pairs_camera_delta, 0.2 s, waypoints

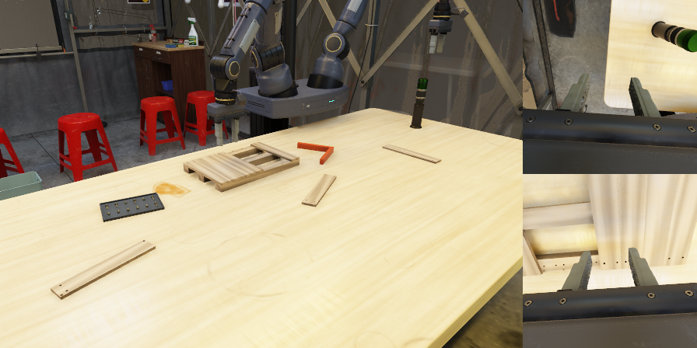R -107 -108 1232, 0 91 40, -76 26 -59, 48. L 744 -529 1661, 0 91 40, -78 25 -58, 52. Base. Camera 477, 0 -92 -40

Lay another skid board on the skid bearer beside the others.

R: position x=-1 y=-4 z=-1 rotation rx=-0.4 ry=+0.0 rz=+0.0 grip=+4 | L: position x=+0 y=+0 z=+0 | base forward=+0 left=+0 turn_left=+0.0
